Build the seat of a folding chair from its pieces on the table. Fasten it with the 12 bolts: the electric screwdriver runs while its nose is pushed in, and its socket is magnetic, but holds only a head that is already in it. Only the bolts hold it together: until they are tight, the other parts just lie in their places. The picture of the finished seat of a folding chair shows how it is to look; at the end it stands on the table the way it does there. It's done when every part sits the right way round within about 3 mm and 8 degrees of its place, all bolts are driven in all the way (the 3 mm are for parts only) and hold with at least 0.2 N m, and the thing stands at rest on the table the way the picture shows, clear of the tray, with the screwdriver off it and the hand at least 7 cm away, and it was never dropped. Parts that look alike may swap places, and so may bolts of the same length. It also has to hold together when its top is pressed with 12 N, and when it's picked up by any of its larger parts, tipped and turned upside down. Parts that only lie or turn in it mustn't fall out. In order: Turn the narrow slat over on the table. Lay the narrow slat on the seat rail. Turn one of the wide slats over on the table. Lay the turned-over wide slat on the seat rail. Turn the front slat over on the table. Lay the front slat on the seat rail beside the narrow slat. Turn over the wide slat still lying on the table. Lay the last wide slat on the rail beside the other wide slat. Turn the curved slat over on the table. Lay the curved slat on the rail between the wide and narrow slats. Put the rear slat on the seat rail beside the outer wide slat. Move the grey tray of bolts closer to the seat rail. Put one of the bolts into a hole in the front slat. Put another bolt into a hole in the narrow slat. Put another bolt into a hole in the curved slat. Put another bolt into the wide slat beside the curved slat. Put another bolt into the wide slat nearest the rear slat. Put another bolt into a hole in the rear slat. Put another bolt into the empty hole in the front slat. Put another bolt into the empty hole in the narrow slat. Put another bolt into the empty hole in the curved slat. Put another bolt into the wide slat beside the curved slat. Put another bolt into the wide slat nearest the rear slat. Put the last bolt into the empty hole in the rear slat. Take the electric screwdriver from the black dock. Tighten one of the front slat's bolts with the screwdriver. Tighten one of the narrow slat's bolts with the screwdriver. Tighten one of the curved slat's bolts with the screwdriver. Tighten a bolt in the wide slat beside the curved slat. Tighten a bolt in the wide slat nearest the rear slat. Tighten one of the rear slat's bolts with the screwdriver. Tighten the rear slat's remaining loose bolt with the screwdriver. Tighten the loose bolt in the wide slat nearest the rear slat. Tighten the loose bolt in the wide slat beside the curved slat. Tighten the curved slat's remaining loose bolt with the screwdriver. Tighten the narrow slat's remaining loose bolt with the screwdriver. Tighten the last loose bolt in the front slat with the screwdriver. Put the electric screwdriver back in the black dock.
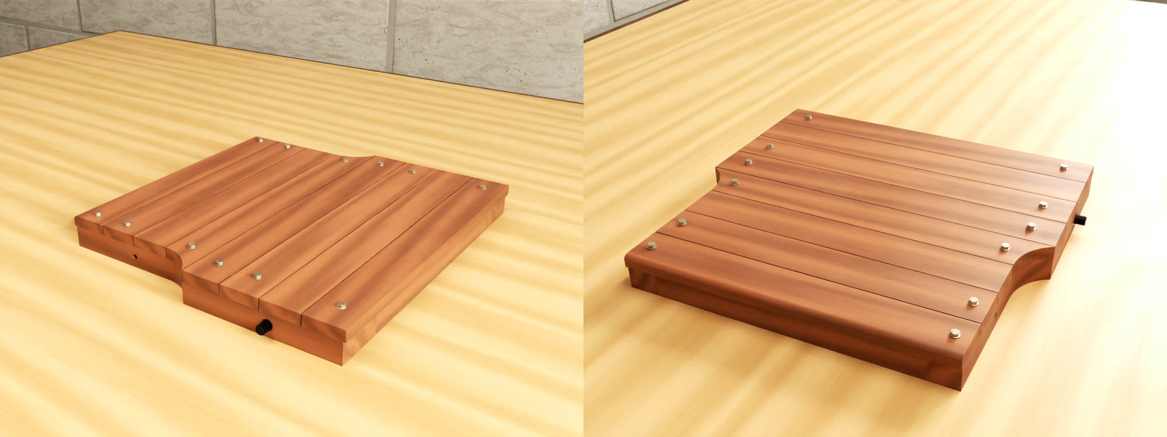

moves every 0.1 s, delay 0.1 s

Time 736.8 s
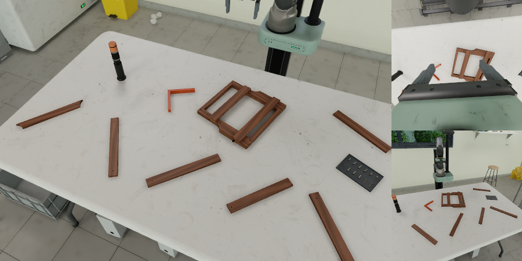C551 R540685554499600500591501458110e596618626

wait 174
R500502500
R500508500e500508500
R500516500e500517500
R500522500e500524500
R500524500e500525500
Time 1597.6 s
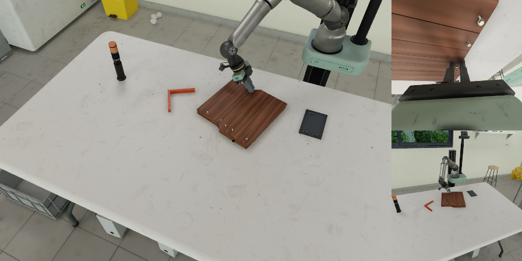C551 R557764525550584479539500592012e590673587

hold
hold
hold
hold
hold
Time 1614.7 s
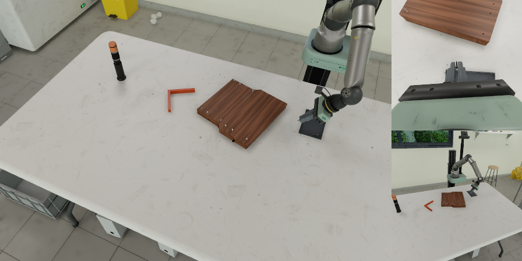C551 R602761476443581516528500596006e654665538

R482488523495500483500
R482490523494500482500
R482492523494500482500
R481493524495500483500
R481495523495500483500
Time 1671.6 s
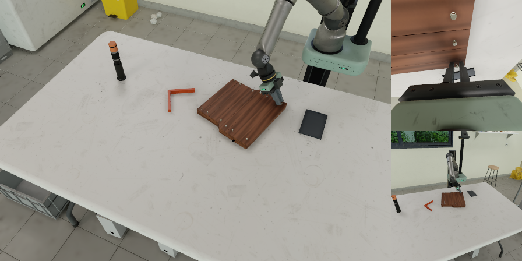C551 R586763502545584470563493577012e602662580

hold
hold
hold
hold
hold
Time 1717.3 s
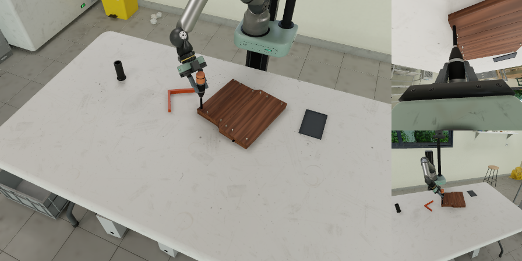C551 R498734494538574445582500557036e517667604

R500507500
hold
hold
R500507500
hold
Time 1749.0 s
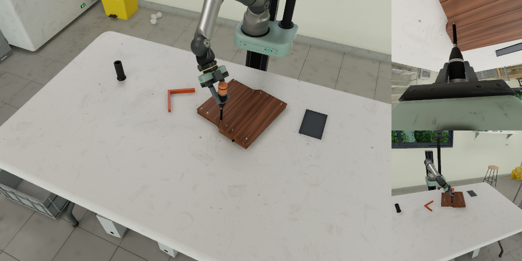C551 R520732476538575445582500557036e523671594

R500503500
R500503501
hold
hold
R501502500
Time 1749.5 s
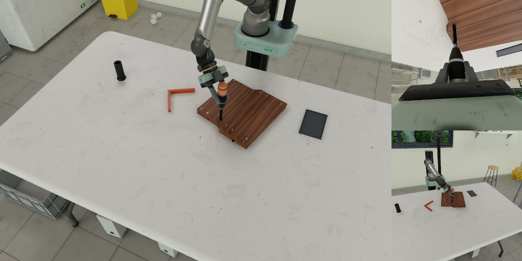C551 R520733476537574445582501557036e523671594

hold
hold
hold
hold
R501503500
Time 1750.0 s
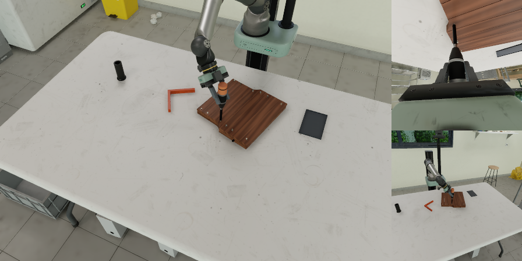C551 R520733476537575445582501557036e523671594

R501505500
R500506500
hold
R500506500
hold
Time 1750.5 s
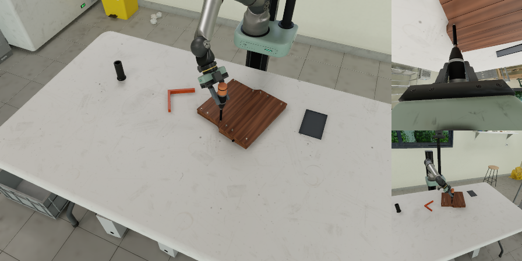C551 R520734476538574445582501557036e523672594

R500506500
R500506500
R500507500
hold
hold
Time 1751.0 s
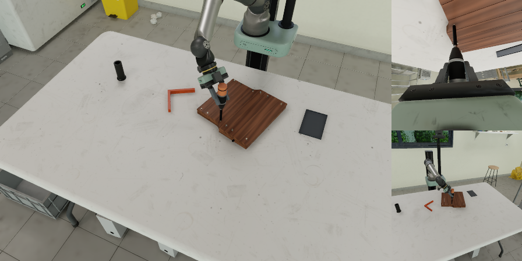C551 R519734476538574445582501557036e522672594

R500507500
hold
hold
hold
hold
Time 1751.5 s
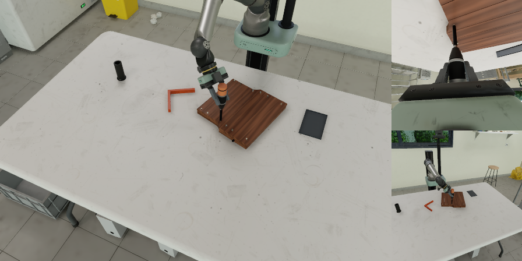C551 R519734476538574445582501557036e522672594

hold
hold
hold
hold
hold
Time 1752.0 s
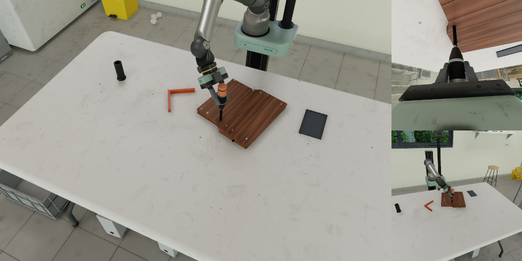C551 R519734476538574445582501557036e522672594

R500506500
R500507500
R500507500
R500508500
hold
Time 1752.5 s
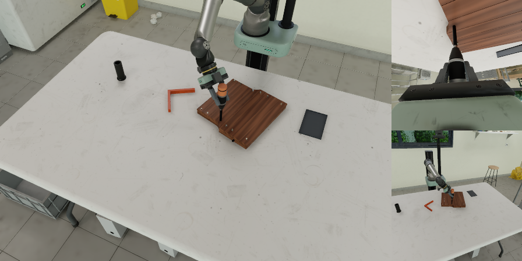C551 R519735476538574445582501557036e522672594

hold
hold
hold
hold
hold
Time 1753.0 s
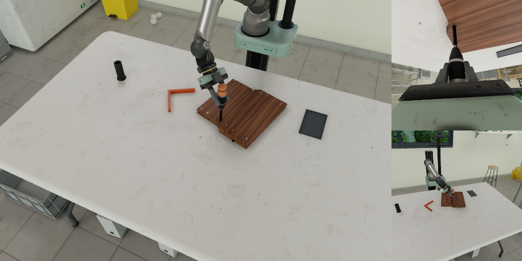C551 R519735476538574445582501557036e522672594

hold
R500508500
hold
R500507500
hold
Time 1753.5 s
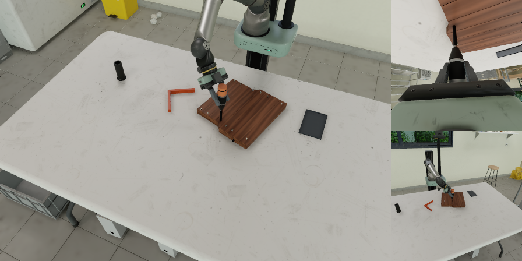C551 R519735476538574445582501557036e522672594

hold
hold
hold
R500507500
hold
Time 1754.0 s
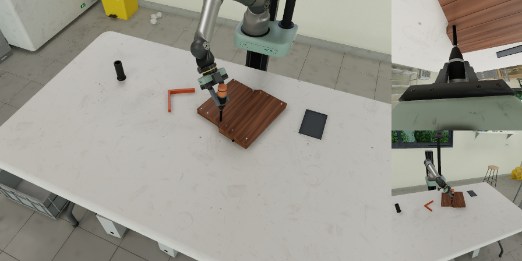C551 R519735476538574445582501557036e522672594

hold
R500507500
hold
hold
hold
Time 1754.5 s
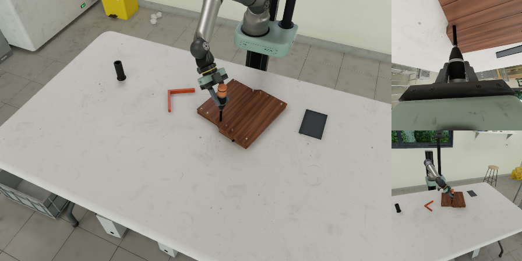C551 R519735476538574445582501558036e522673593

hold
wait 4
Re496504499
hold
hold
hold
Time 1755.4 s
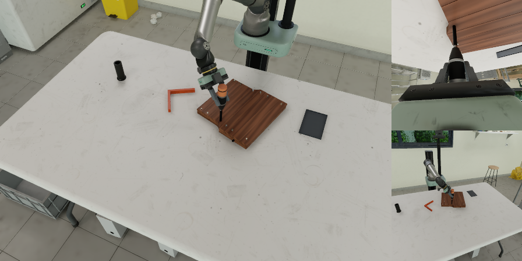C551 R519735476538574445582501557036e521673594

hold
hold
hold
hold
hold
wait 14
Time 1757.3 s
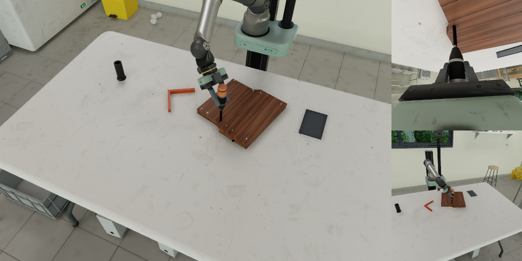C551 R519735476538574445582501557036e521673594

R500500500
R500487501
R500481501
R500483501
R502490497
R505494491
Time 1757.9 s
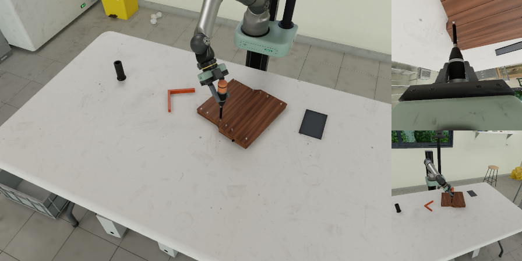C551 R519730476538575445582500557036e523671594

R509496485
R511496481
R510498484500500500500
R506503491
R502505497
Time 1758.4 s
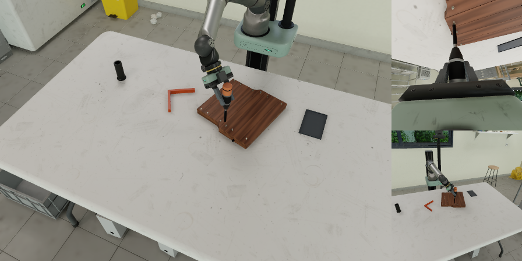C551 R524728469538575446582500557036e526675588

hold
R500499500
hold
hold
hold
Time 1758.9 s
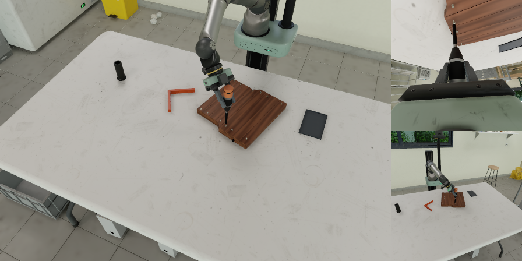C551 R525729468538575446582500557036e526676587

hold
hold
hold
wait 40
R501501500
R502502499
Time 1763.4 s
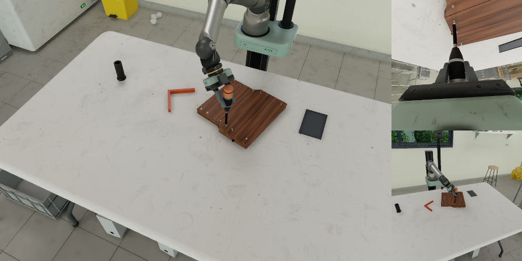C551 R525729468538575445582500557036e526676587

R501503500
R500504501
R500503501
R500502500
R500501500
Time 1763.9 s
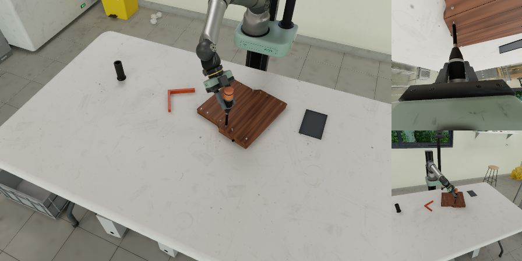C551 R525732468538575446582500557036e526676587

R500501499
R500501500
R500501501
R500502501
hold
